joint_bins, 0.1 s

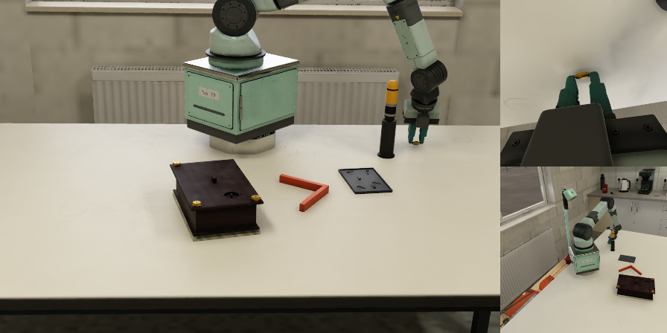R joints -37 64 -3 90 47 36 46, 367 340 26, -24 31 -92, -78 -63 -1, 20. Camera 1315 -1418 710, -62 69 -38, 74 68 2

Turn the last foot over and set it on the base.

114 127 117 128 122 124 142 48
